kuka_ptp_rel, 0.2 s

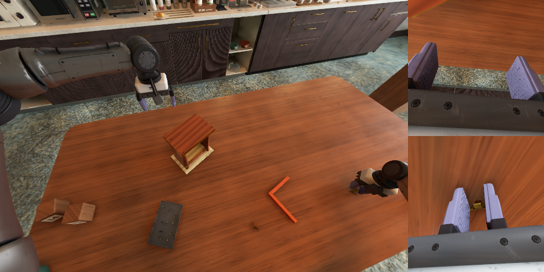R joints 63 52 -68 48 77 -79 20, 582 -580 20, 0 -1 -100, -45 -89 1, 23. L joints 120 46 -119 92 110 -83 69, 559 301 289, 0 0 -100, -50 87 0, 94. Torso joints 267. Base. Head 17 55. Camera 229 21 645, 55 17 -82, 29 -96 0

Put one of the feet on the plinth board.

R: PTP_REL {A1 -0.06, A2 -0.13, A3 0.00, A4 -0.36, A5 -0.02, A6 0.13, A7 -0.46}
R: GRIP(18.1)
